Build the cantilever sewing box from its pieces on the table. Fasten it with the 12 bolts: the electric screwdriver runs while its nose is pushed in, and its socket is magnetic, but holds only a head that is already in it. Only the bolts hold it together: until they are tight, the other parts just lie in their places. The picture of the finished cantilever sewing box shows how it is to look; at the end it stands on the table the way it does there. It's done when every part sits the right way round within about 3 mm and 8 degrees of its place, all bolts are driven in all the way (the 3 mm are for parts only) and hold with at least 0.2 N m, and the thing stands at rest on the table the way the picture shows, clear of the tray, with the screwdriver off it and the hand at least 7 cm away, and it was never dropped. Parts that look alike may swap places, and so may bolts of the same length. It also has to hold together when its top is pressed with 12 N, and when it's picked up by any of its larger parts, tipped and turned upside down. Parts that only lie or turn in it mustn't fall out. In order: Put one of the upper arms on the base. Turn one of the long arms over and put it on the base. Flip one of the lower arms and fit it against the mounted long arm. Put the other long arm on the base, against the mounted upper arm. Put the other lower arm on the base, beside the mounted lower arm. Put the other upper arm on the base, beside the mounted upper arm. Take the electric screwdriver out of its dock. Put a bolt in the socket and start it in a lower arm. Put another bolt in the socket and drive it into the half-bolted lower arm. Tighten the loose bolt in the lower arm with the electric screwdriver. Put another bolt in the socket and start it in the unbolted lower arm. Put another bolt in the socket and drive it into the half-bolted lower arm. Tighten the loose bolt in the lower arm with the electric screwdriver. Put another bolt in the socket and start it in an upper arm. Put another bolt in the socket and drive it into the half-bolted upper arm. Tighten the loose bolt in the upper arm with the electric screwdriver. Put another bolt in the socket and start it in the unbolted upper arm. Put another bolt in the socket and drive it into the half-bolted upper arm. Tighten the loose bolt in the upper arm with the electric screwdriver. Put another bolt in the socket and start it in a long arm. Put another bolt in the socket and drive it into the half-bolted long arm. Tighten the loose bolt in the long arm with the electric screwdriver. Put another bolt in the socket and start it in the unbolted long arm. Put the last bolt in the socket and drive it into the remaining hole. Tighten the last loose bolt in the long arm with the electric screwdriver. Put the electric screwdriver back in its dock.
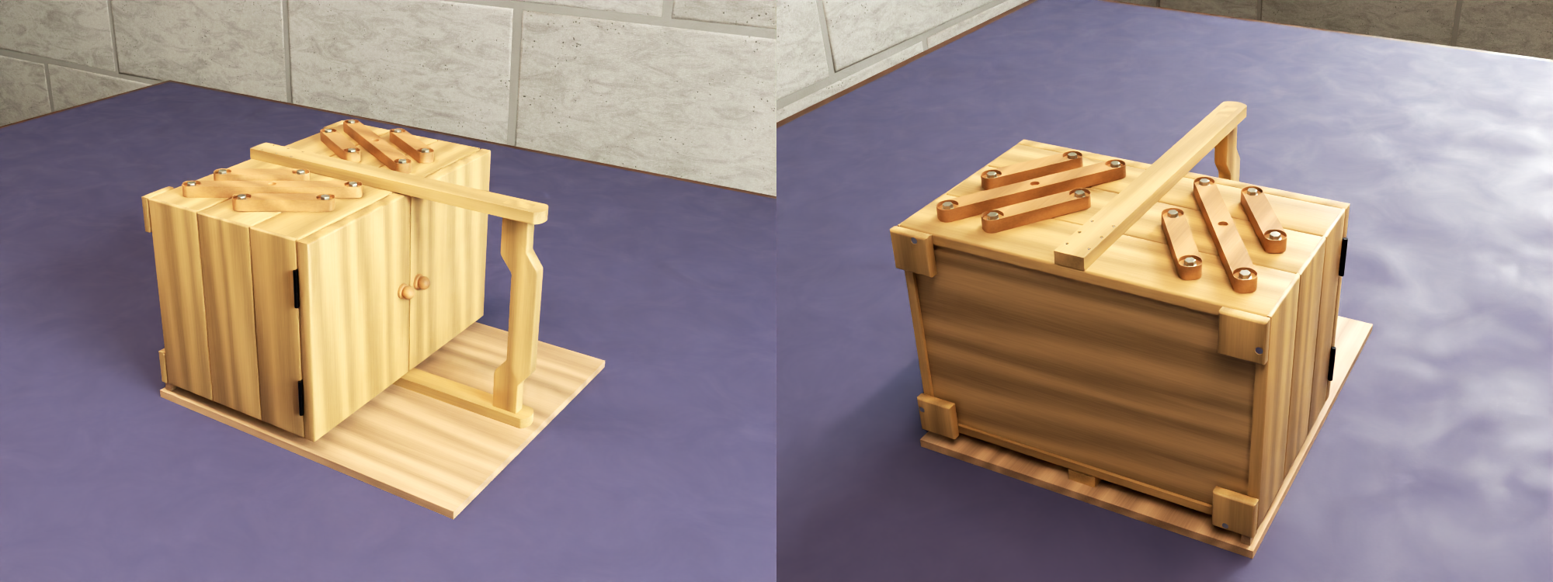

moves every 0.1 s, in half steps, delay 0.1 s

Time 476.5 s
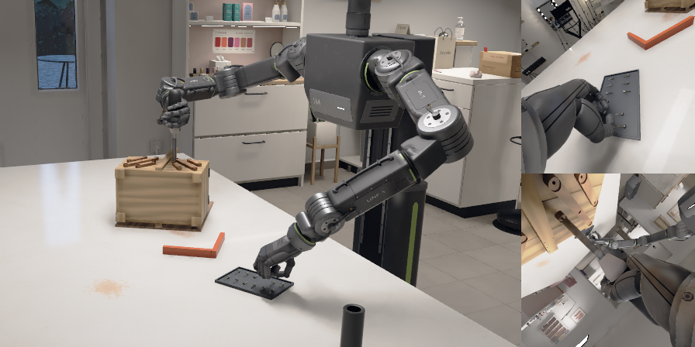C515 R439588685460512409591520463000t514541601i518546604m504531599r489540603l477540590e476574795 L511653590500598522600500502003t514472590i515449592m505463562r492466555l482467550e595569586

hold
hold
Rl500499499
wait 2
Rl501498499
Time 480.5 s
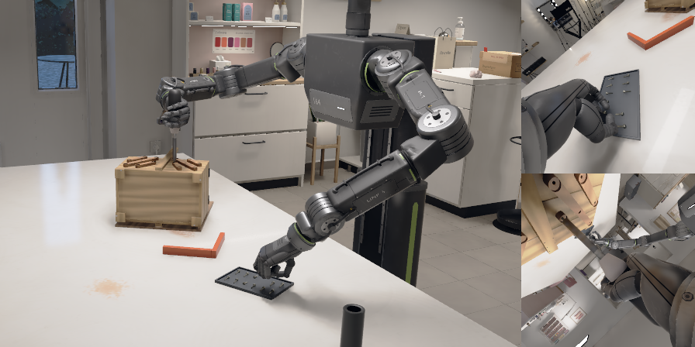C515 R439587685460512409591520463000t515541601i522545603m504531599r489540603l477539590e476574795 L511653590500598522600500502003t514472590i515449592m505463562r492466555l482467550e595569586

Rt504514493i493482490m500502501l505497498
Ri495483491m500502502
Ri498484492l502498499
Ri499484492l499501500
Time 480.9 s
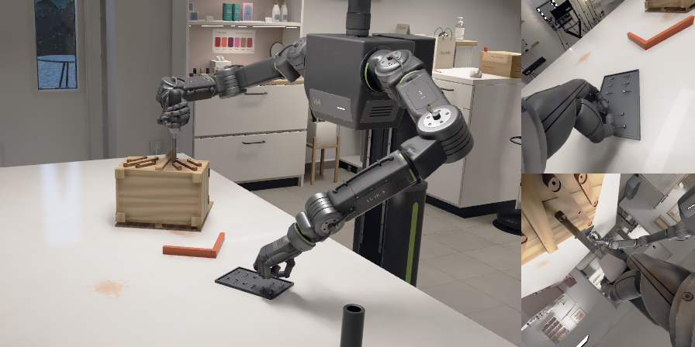C515 R439588685460512409591520463000t514541601i517546604m504532600r489540603l481538589e476574795 L511653590500598522600500502003t514472590i515449592m505463562r492466555l482467550e595569586

Ri499484492m500500499l498502500
Rm500499499l499501500
hold
Ri498483492
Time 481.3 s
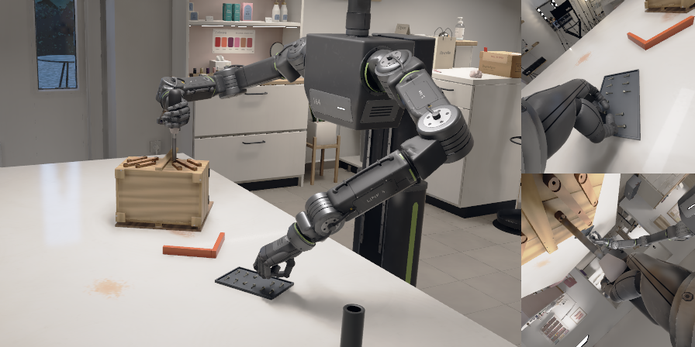C515 R439587685460512409591520463000t514541601i519546604m504532600r489540603l478540589e476574795 L511653590500598522600500502003t514472590i515449592m505463562r492466555l482467550e595569586

Ri497483491
Ri498483492
Ri500484493l500499500
Ri500484492
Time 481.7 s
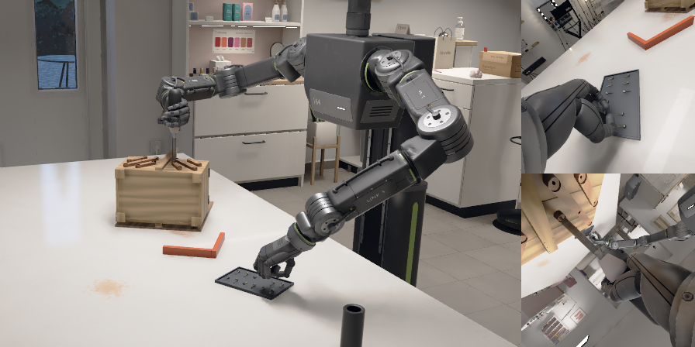C515 R439588685460512409591520463000t514541601i517547604m504531600r489540603l478540590e476574795 L511653590500598522600500502003t514472590i515449592m505463562r492466555l482467550e595569586

hold
Ri501484493l500499500
Ri503485494m500501502l501499500
Rt504514494l500499500
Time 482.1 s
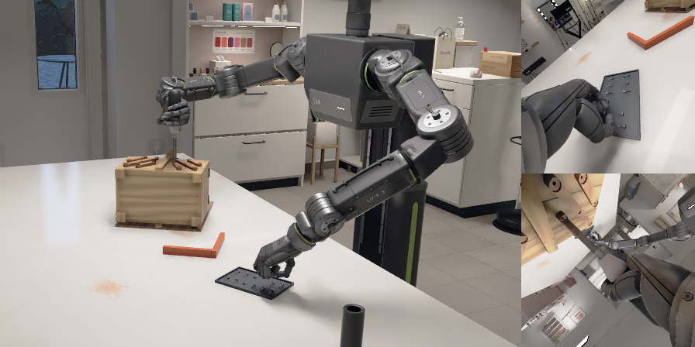C515 R439588685460512409591520463000t515541601i515548604m504531600r489540603l477539590e476574795 L511653590500598522600500502003t514472590i515449592m505463562r492466555l482467550e595569586

Ri500483492m500501501
Rt503513494i499482491m500499499l501499500
hold
hold
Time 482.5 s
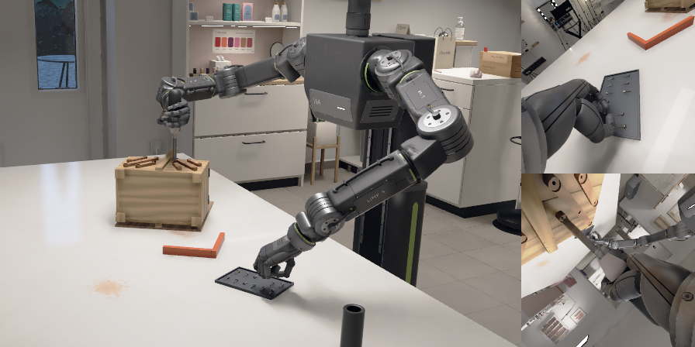C515 R439588685460512409591520463000t514541601i516547604m504532600r489540603l477539590e476574795 L511653590500598522600500502003t514472590i515449592m505463562r492466555l482467550e595569586

Ri501484492
Ri502484493l500499500
hold
Ri499483492l501499500
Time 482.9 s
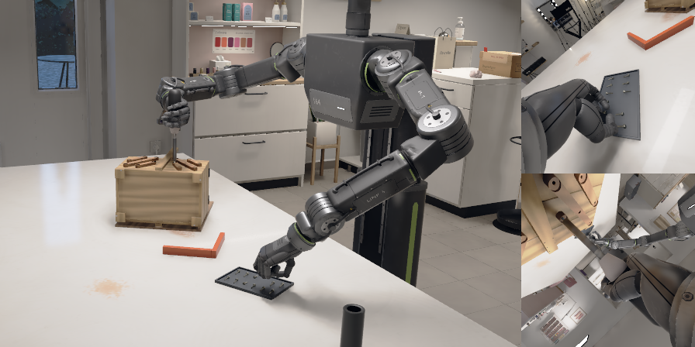C515 R439588685460512409591520463000t515541601i515548604m504531600r489540603l476539591e476574795 L511653590500598522600500502003t514472590i515449592m505463562r492466555l482467550e595569586

Rt503514493i502484493
Rm500499499
Ri498482491
Rt502513494l502499499
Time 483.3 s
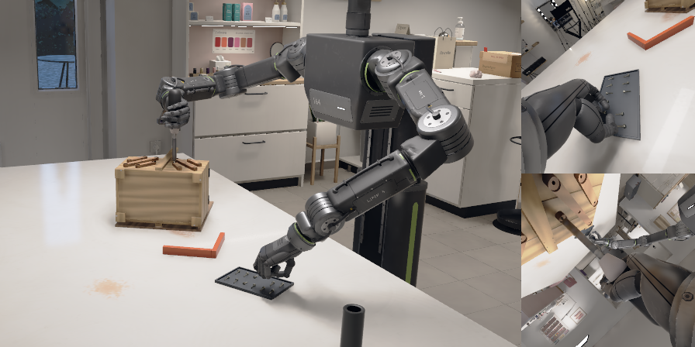C515 R439588685460512409591520463000t515542601i519547604m504531600r489540603l477539591e476574795 L511653590500598522600500502003t514472590i515449592m505463562r492466555l482467550e595569586

hold
R501500501i499483492
hold
R501502501
R501498501i498483491
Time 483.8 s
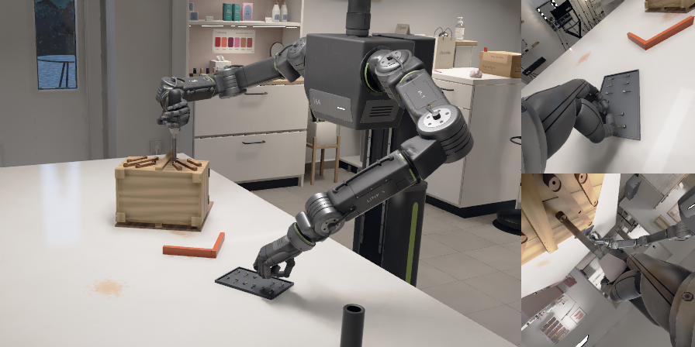C515 R439588685460512409591520463000t515541601i519547604m504531600r489540603l478539590e476574795 L511653590500598522600500502003t514472590i515449592m505463562r492466555l482467550e595569586

hold
hold
Ri499484492
Rl500499500
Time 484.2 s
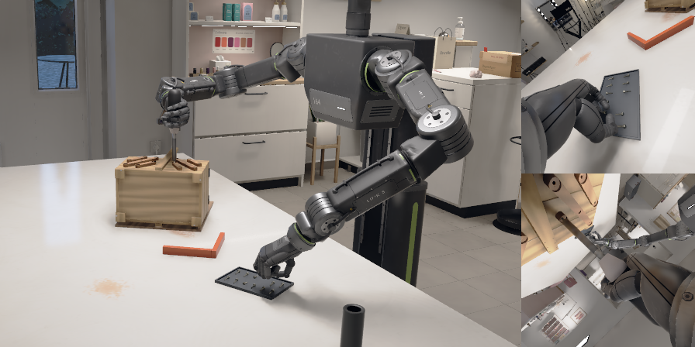C515 R439588685460512409591520463000t514541601i517547604m504531600r489540603l478539590e476574795 L511653590500598522600500502003t514472590i515449592m505463562r492466555l482467550e595569586

Rm500499499
Ri501484493
R504498502
Ri502485493
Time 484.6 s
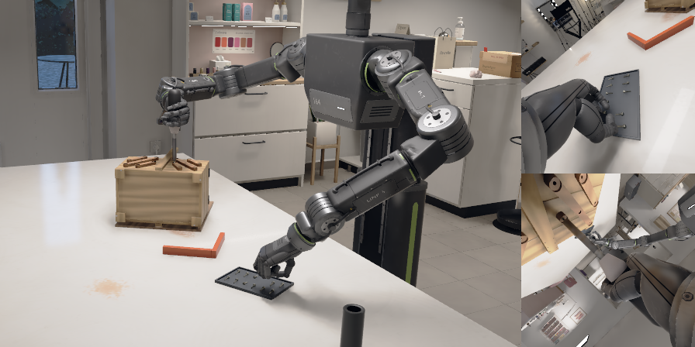C515 R439588685460512409591520463000t514541601i514548604m504531599r489540603l476539591e476574795 L511653590500598522600500502003t514472590i515449592m505463562r492466555l482467550e595569586

Rl500499500
Rt502514494i501484493
Ri497483492l501499499
Ri496483491l502498499
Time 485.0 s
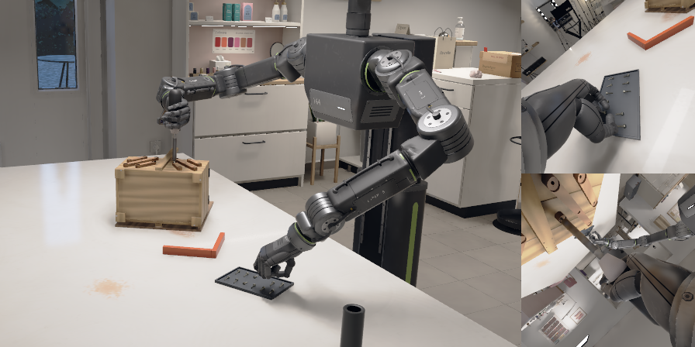C515 R439588685460512409591520463000t515541601i520546604m504531599r489540603l477540591e476574795 L511653590500598522600500502003t514472590i515449592m505463562r492466555l482467550e595569586

Rt502514493
Ri498484492
Rt503515493
hold
R501496501
R500494503
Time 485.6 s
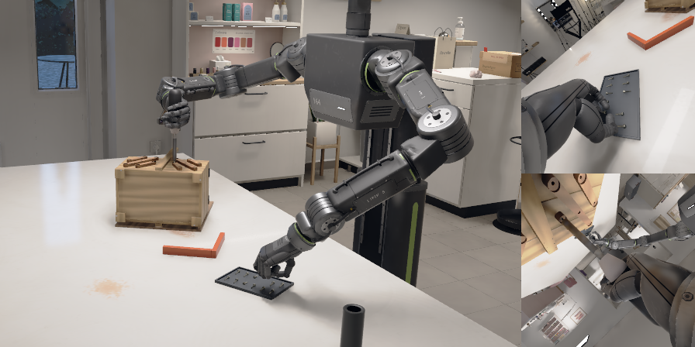C515 R439588685460512409591520463000t514541601i519546604m504531599r489540603l477539590e476574795 L511653590500598522600500502003t514472590i515449592m505463562r492466555l482467550e595569586

R501494504
R503494506
Ri498483492
R503498503
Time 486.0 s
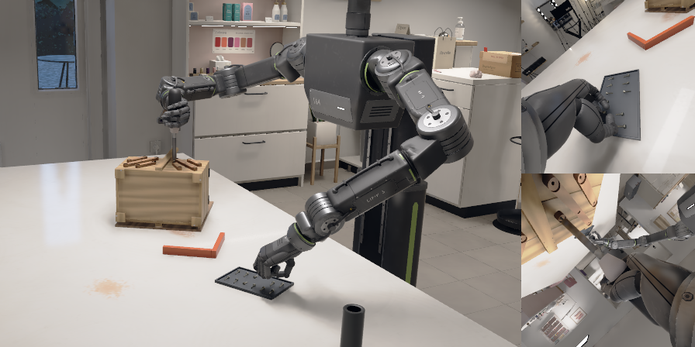C515 R439587686460512409591520463000t514541601i518546604m504531599r489540603l477539590e477574795 L511653590500598522600500502003t514472590i515449592m505463562r492466555l482467550e595569586

R503500503i499484492
R501502501i501485493
Rt502515493
R501500501
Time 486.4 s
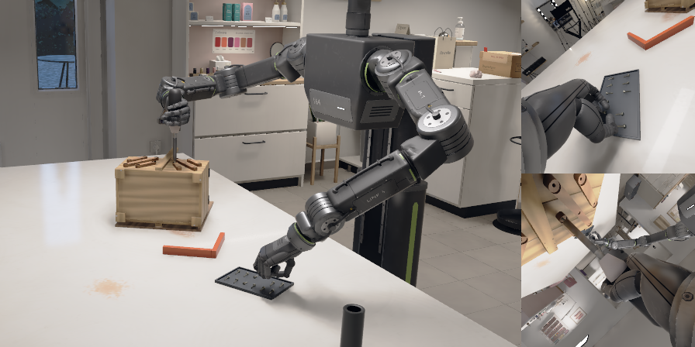C515 R439588686460512409591520463000t514540601i515547604m504530599r489540603l477539590e477574795 L511653590500598522600500502003t514472590i515449592m505463562r492466555l482467550e595569586

R503500503l501500500
hold
hold
Rl500499500
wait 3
R501496501
hold
R501498501
